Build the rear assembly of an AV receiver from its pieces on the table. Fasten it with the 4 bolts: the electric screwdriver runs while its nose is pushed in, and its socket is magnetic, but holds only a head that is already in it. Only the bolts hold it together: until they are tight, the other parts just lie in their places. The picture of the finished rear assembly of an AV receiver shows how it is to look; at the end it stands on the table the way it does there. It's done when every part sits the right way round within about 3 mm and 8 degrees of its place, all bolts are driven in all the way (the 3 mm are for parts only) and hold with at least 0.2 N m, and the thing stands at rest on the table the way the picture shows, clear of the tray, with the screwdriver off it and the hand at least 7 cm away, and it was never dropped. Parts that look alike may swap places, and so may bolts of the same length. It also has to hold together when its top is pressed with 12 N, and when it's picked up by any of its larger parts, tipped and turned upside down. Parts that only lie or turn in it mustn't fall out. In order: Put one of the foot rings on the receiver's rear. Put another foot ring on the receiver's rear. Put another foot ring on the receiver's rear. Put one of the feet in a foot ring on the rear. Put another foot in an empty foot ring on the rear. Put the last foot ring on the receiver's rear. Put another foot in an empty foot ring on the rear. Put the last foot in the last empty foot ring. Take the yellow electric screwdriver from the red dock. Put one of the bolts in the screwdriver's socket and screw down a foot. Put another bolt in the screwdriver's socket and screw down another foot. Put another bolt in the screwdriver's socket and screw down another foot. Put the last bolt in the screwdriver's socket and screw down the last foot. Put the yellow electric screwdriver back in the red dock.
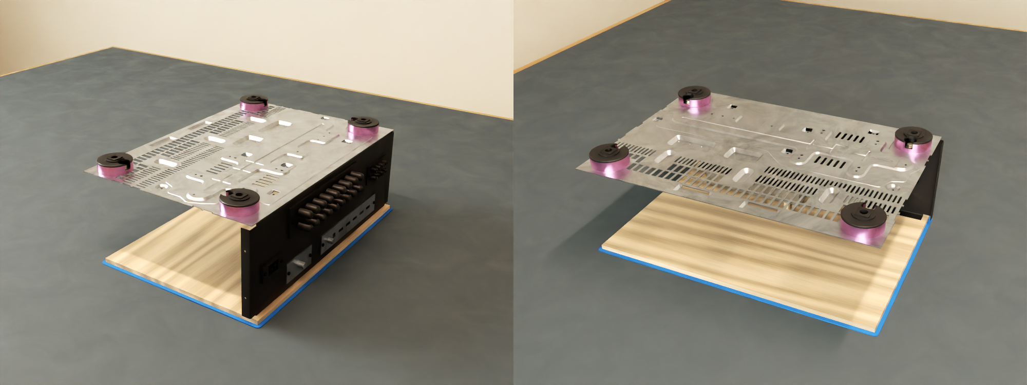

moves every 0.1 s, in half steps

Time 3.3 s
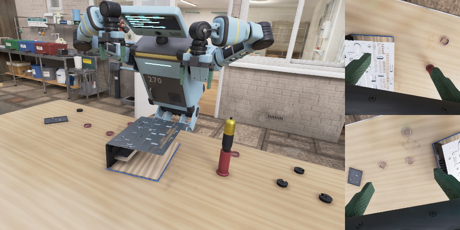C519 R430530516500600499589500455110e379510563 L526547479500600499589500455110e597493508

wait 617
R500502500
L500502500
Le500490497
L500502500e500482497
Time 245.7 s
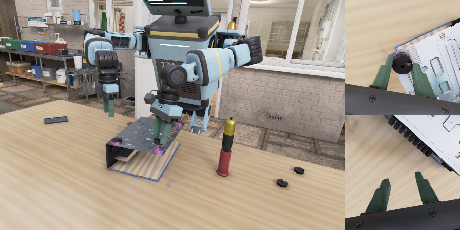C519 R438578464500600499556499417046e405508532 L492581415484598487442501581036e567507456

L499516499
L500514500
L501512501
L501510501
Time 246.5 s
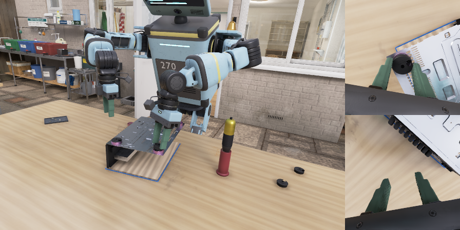C519 R438578464500600499556499417046e405508532 L492585415484598487441501581036e567509456

L501502499508500488500
L499502499510500485500
L497502500510500485500
L499502501510500485500
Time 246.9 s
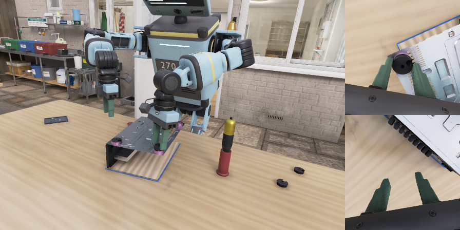C519 R438578464500600499556500417046e405508532 L492586415494600493441502581036e559510457

L500504500510500485500
L500504500507500490500
L499504501
L499504499
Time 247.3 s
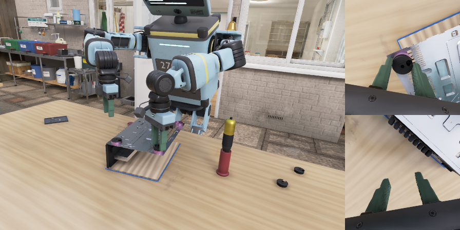C519 R438578464500600499556500417046e405508532 L492587415502600499442502581036e553512458

hold
L500502500
L500504500
hold
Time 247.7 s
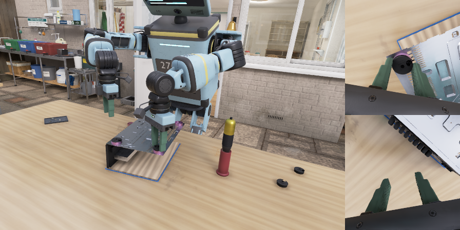C519 R438578464500600499556499417046e405508532 L492587415502600499442502581036e553512458

hold
hold
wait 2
L500500500500500500515
L500500500500500500510
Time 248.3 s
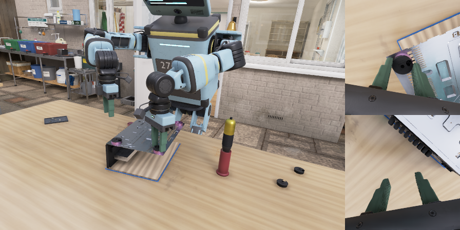C519 R438578464500600499556499417046e405508532 L492587415501600499442502581043e553512458

hold
hold
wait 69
R500502506500502500512 L500492500
R502508517500508500500 L503476500500502500500
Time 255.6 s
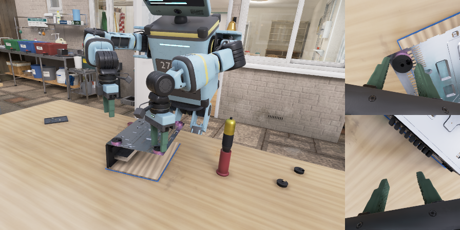C519 R438578464500600499555500417058e404508532 L492586415502600499442502581046e553512458

R505514531500514500500 L514462498500504500512
R508518544500520500500 L534456493500508500500
R509522554500524500500 L560460488501512499500
R510528564500530500500 L583468483500516500500e574472497
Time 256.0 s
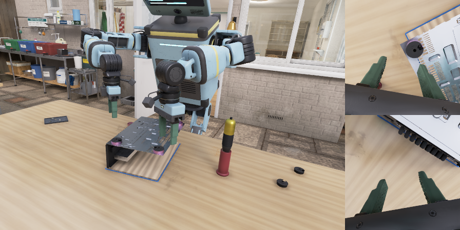C519 R439581473500600499544499410058e399508537 L499578414502600499446502584058e561507457

R510532573500534500500 L597478481501516501500
R511532577500534500500 L603486481501516501500
R513536578501534499500 L605496481501518499500
R513532575501536499500 L606496478500518500500
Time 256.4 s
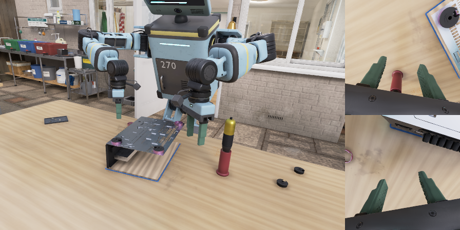C519 R442589491500600499516499401058e393510544 L524575408501600499459502591058e579504457

R511532577501536499500 L606500478500516500500
R510532578500536500500e478512529 L608504481501516499500
R510534578500536500500 L607504483501518499500e566500518
R511534577500536500500 L605510484500518500500
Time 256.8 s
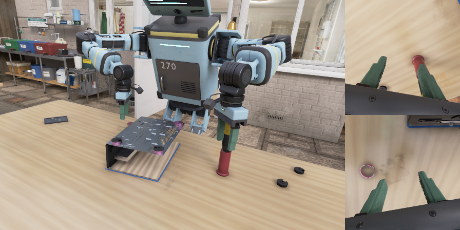C519 R445597508500600499489499401058e388514551 L547576404501600499472501596058e595505460

R510532575501534499500 L602516490500516500500
R510528570500532500500e489518526 L600528499500516500500
R510530567501530501500 L596546509500518500500
R509524554500526500500 L589556516500518500500
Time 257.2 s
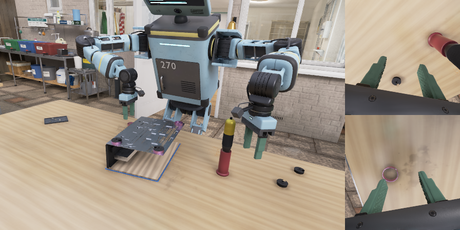C519 R447603523500600499466499406058e385519557 L569583404501600499485501599058e608507466

R505522544501520499500 L586564522501516499500
R505512531501514499500 L581562523500516500500
R504508519500510500500 L581562526500516500500
R503504509 L581558526500516500500
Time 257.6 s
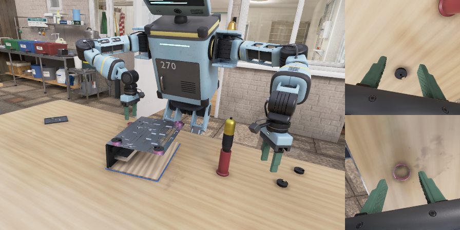C519 R448606529500600499456499410058e383523560 L587597410501600499497501600058e619512472

L574550521500516500500
L564542517500512500500
L552530512500510500500
L541518506500508500500
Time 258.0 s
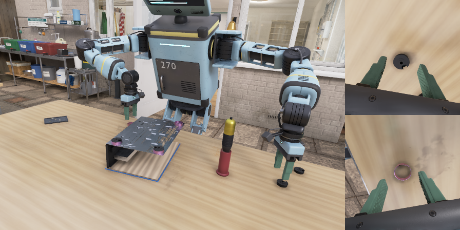C519 R448606529500600499457499410058e383523560 L600605413501600499507500600058e624515477

L525510501
L511504500
hold
hold
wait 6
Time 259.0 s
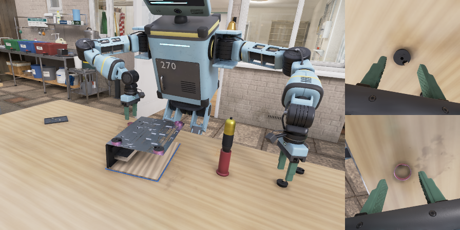C519 R448606529500600499457500410058e383523560 L602606413501600500507500600058e625516477

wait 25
R500502500
R500512500
R500526500
R500532500
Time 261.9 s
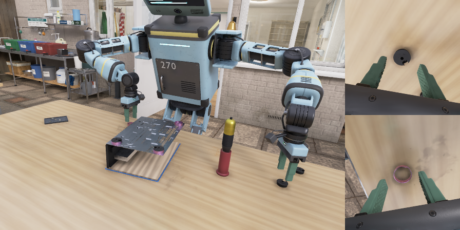C519 R449610529500600499457500410058e384524560 L602606413501600500507500600058e625516477

R499534501
R499526501
R500518500e505504493
R500512500500500500500
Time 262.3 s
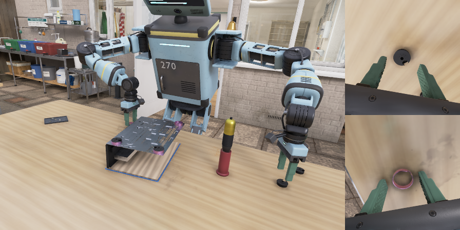C519 R448615529500600499457500410058e385527560 L602606413501600500507500600058e625516477

R500510500
R500508500
hold
hold
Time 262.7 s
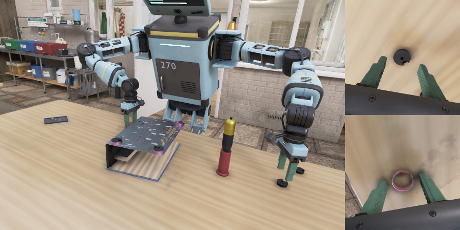C519 R448616529500600500457500410058e385528559 L602606413501600499507500600058e625516477

R500500500500500500460
R500500500500500500460
R500500500500500500460
R500500500500500500463
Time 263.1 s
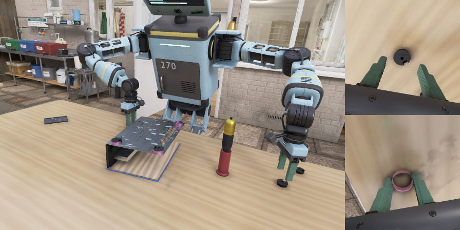C519 R448616529500600500457500410036e385528559 L602606413501600500507500600058e625516477

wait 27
R500492500500498500500
R500478500500496500500
R503464494500490500500
R508456488501482501500
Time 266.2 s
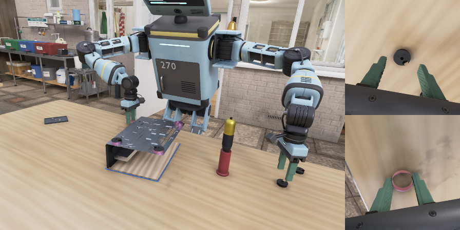C519 R449612529500600499460500408036e384526559 L602606413501600499507500600058e625516477

R515450475501474501500
R523446465501470499500
R526444460501466499500
R529444454500464500500e524456458
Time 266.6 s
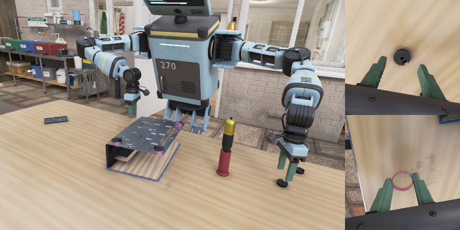C519 R453600522500600500481500402036e387518553 L602606413501600500507500600058e625516477

R530446450500464500500
R530448447500464500500
R532450446500464500500
R533450445499466499500
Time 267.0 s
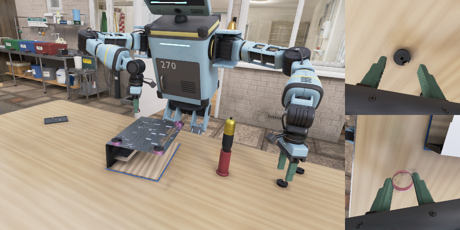C519 R459588511500600500509500400036e394510543 L602606413501600500507500600058e625516477

R533454442499466499500
R533458442500464500500
R535468440500464500500
R536482439500466500500
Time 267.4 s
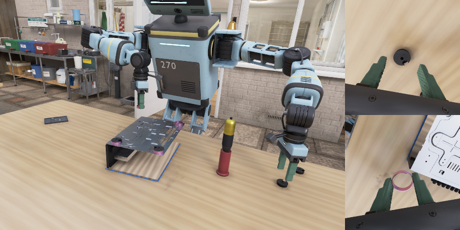C519 R466580498500600500535500406036e402505535 L602606413501600499507500600058e625516477

R533498445500470500500e544498465
R526516457497474500500
R517524471497480500500
R508526488500488500500
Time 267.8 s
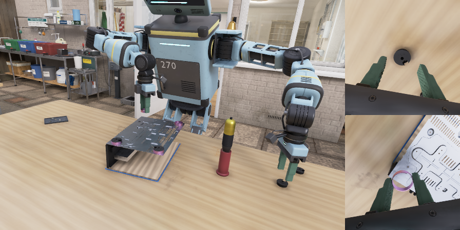C519 R472581489500600500552499414036e409507529 L603606413501600500507500600058e625516477

R502518496500494500500
hold
hold
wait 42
R500502500
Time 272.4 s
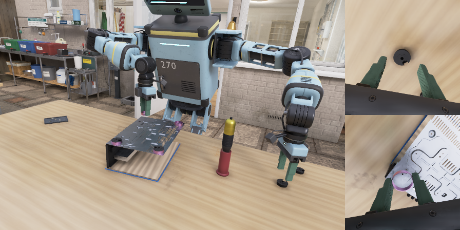C519 R472584488500600500555500417036e410508528 L602606413501600500507500600058e625516477

R500512500500498500500
R501522499
R500522500
R500516500
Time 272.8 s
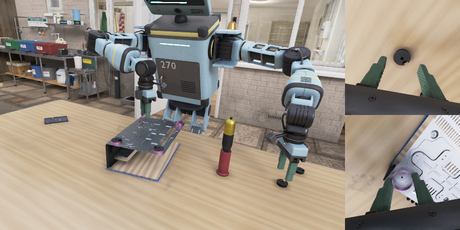C519 R473587487500600500556500417036e410511528 L602606413501600500507500600058e625516477

R500512500
R500510500500500500514
R499506501500500500510
hold
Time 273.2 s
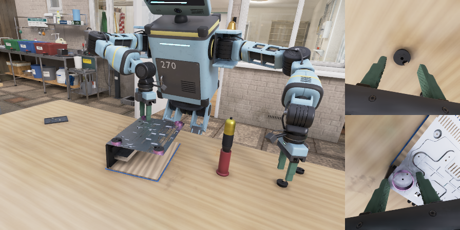C519 R472589488500600500556500417046e410512528 L602606413501600499507500600058e625515477

hold
R501502499
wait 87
L501506499
L501522499
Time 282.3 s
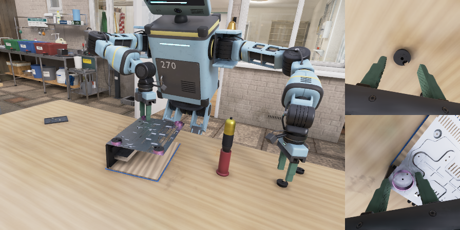C519 R472589488500600500556500417046e410512528 L603606413501600499507501600058e625516477

L501534499
L501534499
L500526500
L500518500
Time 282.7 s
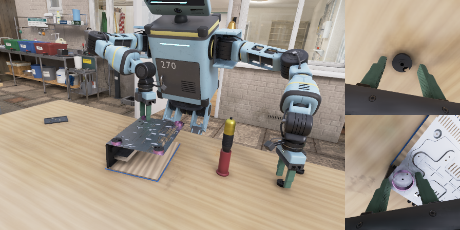C519 R472589488500600500556500417046e410512528 L603613413501600500507500600058e623518476

L500512500
L499506499
hold
hold
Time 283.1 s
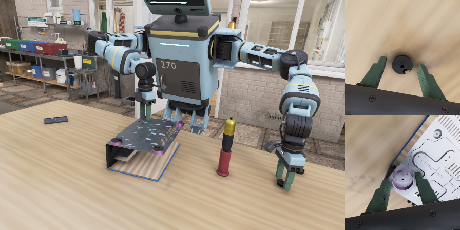C519 R472589488500600500556500417046e410512528 L603614413501600500507500600058e622519475

L500502500500500500460
L500502500500500500460
L500500500500500500460
L500500500500500500460
